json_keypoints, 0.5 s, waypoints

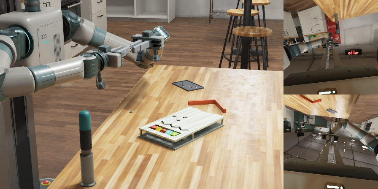R 481 -66 311, 12 99 0, -99 12 0, 16. L 493 -19 303, -13 -99 -1, 99 -13 0, 16. Base. Camera 1136 -1682 720, -32 89 -32, 94 34 -1
{"right": {"points": [466.5, -184.7, 310.9, 498.7, -67.7, 311.1, 463.4, -63.4, 311.1]}, "left": {"points": [508.0, 100.3, 304.4, 510.5, -21.0, 303.5, 475.0, -16.4, 303.4]}, "base": [0.0, 0.0, 0.000]}

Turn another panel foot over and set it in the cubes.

{"right": {"points": [450.7, -317.9, 311.1, 482.7, -200.9, 311.1, 447.4, -196.7, 311.1]}, "left": {"points": [588.4, 69.7, 297.9, 559.1, -34.1, 244.3, 540.8, -26.1, 242.6]}, "base": [0.2, -0.1, 0.000]}
